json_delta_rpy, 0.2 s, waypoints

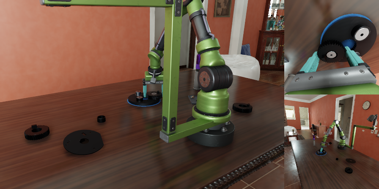R 410 -43 793, 23 -14 -96, 49 87 -1, 83. Camera -494 604 1175, 80 -51 -33, -54 -84 0

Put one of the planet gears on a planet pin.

{"arm": {"position": {"x": 0.0, "y": -0.3, "z": -0.7}, "grip": 0.78}}
